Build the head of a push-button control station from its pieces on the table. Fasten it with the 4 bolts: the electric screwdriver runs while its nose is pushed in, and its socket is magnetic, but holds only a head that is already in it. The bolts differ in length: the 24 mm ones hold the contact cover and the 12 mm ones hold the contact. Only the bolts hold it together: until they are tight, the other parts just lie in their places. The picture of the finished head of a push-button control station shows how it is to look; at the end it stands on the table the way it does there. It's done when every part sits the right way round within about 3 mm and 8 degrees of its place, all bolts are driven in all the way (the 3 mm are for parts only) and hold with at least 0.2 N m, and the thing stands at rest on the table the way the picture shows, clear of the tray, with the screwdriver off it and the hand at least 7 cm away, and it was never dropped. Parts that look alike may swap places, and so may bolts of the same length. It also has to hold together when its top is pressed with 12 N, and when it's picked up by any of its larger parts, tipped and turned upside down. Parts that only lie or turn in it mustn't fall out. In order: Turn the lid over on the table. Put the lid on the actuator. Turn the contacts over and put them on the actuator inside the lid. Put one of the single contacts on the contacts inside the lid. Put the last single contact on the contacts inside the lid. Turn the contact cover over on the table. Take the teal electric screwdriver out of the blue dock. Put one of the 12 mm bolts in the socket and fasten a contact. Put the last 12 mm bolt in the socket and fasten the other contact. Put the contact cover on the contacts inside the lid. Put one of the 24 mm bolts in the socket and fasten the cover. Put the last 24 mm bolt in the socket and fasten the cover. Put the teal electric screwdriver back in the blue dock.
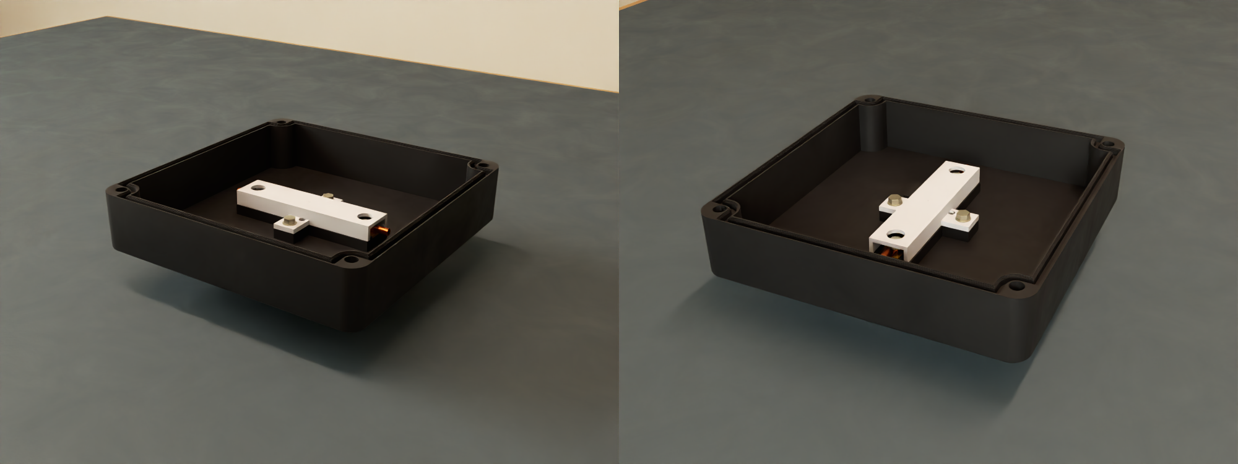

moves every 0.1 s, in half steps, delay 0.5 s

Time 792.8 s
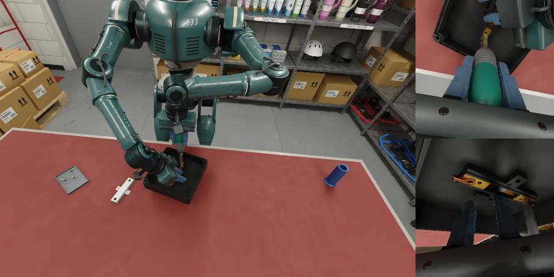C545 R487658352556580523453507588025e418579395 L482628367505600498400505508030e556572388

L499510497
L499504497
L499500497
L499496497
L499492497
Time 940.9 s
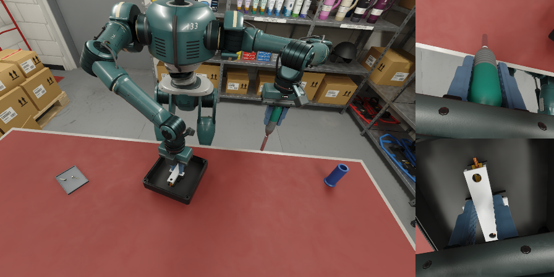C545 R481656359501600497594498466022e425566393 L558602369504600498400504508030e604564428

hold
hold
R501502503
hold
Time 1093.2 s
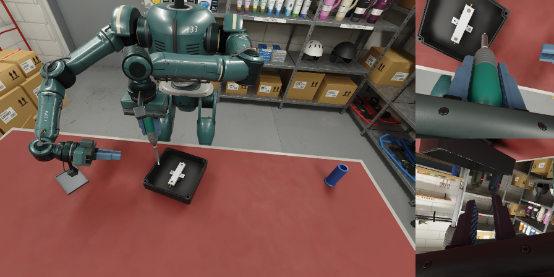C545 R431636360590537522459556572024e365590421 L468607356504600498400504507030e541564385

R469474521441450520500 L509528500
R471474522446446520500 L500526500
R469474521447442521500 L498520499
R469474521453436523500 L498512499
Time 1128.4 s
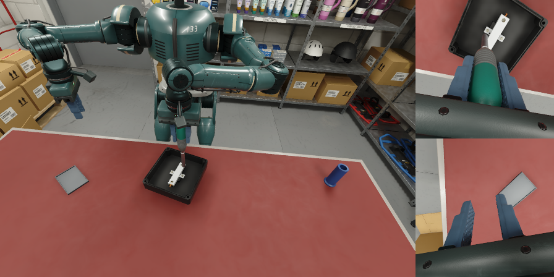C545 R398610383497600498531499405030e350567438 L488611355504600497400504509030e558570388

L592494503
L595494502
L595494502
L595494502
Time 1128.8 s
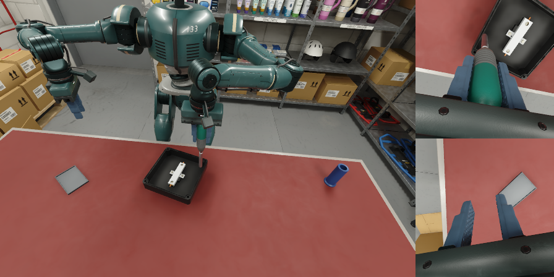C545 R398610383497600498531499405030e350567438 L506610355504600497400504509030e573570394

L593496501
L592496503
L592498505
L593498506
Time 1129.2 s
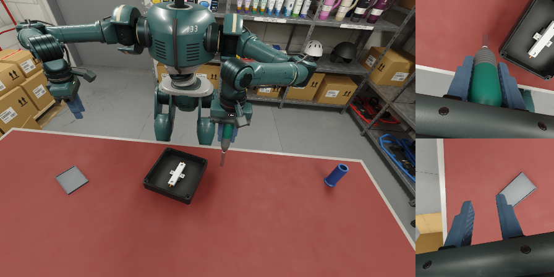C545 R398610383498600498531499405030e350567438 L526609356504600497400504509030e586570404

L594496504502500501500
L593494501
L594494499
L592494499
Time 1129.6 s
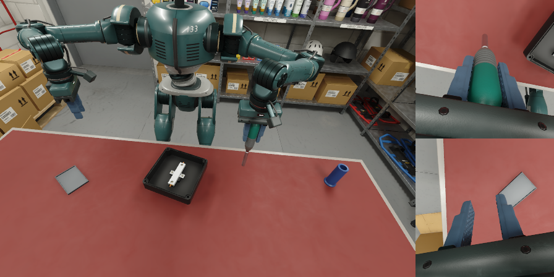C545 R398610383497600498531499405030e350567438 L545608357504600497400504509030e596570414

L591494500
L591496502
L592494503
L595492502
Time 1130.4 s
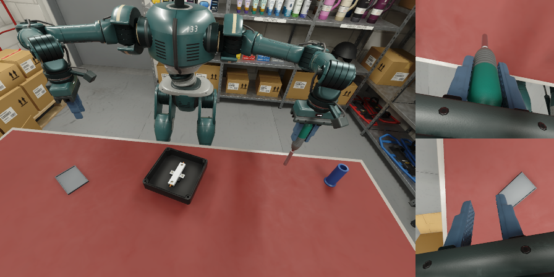C545 R398610383497600498531499405030e350567438 L584607358503600498400503509030e605569429

L594496504
L594494504
L594494504
L591494500
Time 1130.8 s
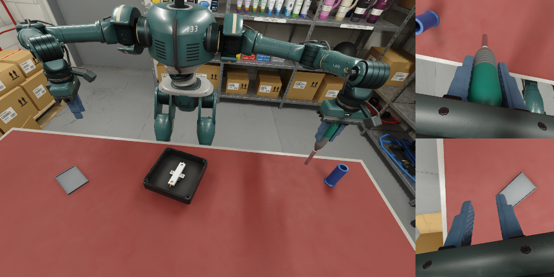C545 R398610383497600498531499405030e350567438 L604606358503600498400503509030e606569432

L581496500
L561500500
L532508501
L511514500
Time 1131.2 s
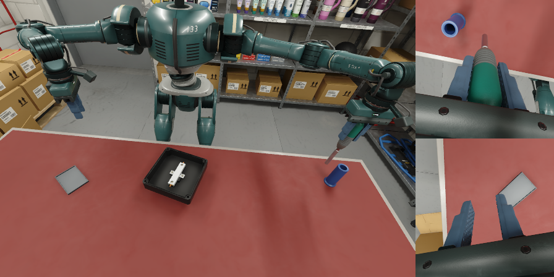C545 R398610383497600498531499405030e350567438 L624606359503600498400503509030e605568428

hold
hold
hold
hold
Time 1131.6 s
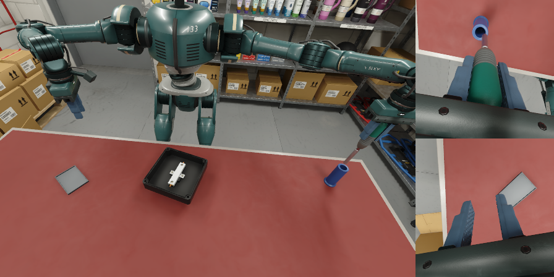C545 R398610383497600498531499405030e350567438 L639606360503600498400503509030e601565421

hold
hold
hold
hold
hold
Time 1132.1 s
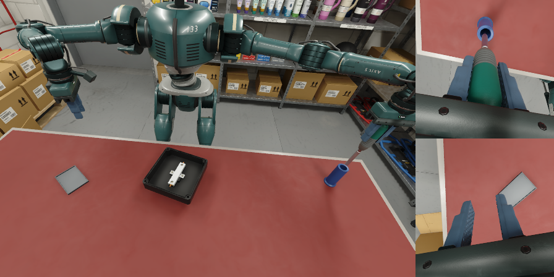C545 R398610383497600498531499405030e350567438 L640608360503600498400503509030e601566421

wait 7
L500502500
L500512500
L500520500
L500526500
L499526502498498499500
L499528502
L499534502500500500500
L498546499
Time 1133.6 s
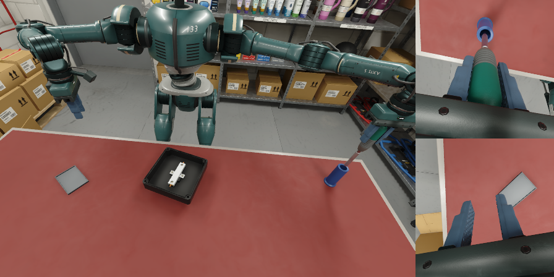C545 R398610383497600498531499405030e350567438 L640610360503600498400503509030e601567422

L499554497
L501558498
L500554500
L499548502
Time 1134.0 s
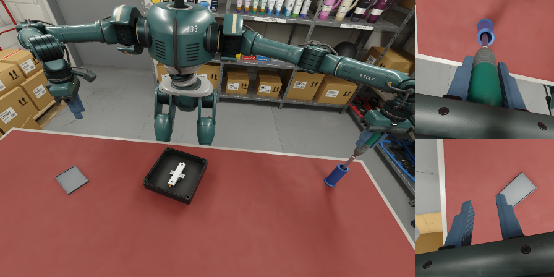C545 R398609383497600498531499405030e350567438 L640617360504600498400504508030e602570424

L497536501
L498524499
L500516500
L500512500
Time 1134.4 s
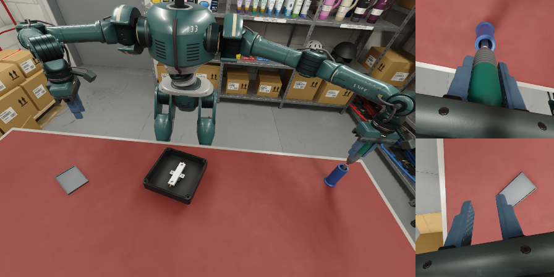C545 R398610383497600498531499405030e350567438 L639629360503600498400504508030e602574424

L500508500
hold
hold
hold
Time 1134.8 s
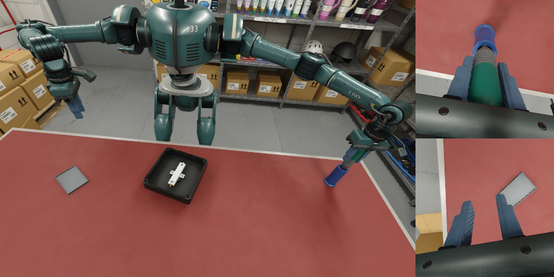C545 R398610383497600498531499405030e350567438 L639635360503600498400504508030e602576424

hold
hold
L500500500500500500520
hold
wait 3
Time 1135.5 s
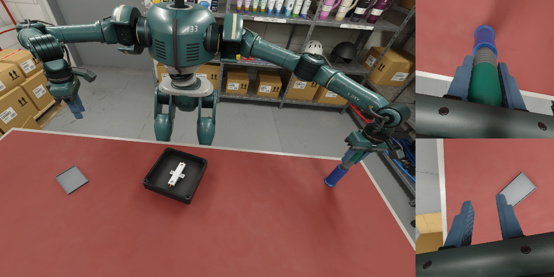C545 R398610383497600498531499405030e350567438 L639637360503600498400504508030e601577423

L499492502
L501480503
L502458501
L500440500
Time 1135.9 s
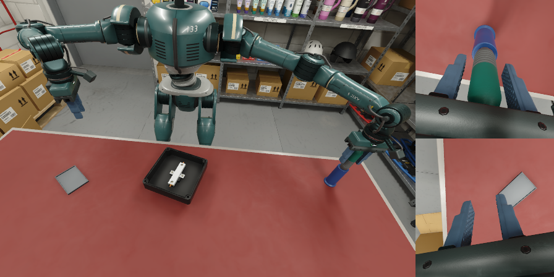C545 R398610383497600498531499405030e350567438 L639637360503600498400504508050e601577423

L498430499
L498430499
L498430499
L498432499
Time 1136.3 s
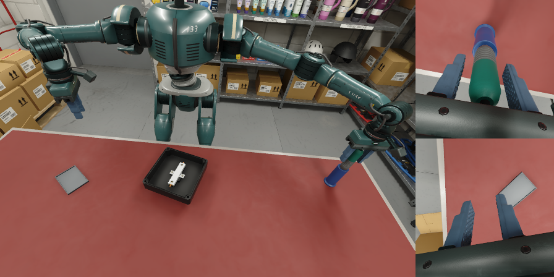C545 R398610383497600498531499405030e350567438 L639632360504600498400504508050e602575424

L498446499
L500466500
L500484500
hold
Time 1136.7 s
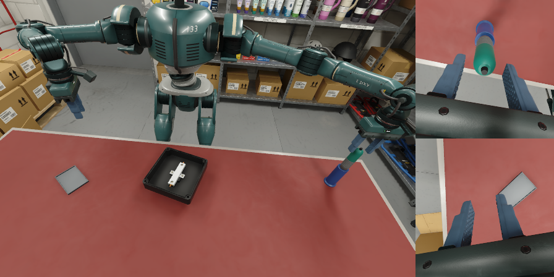C545 R398610383497600498531499405030e350567438 L639618360503600498400504508050e602570424

L500500500
hold
hold
hold
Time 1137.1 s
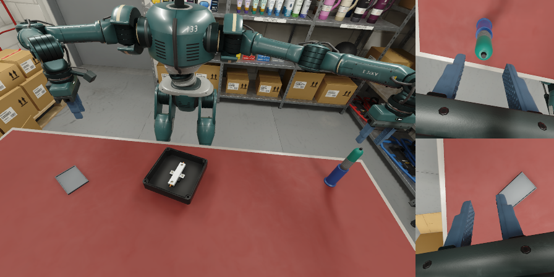C545 R398610383497600498531499405030e350567438 L639609360503600498400504508050e601567422

hold
hold
hold
hold
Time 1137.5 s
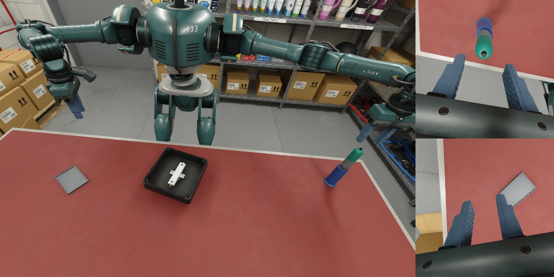C545 R398610383497600498531499405030e350567438 L639609360503600498400504508050e601567422

hold
hold
hold
hold
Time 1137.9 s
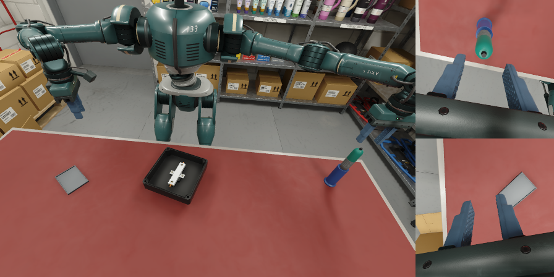C545 R398610383497600498531499405030e350567438 L639609360503600498400504508050e601567422

done
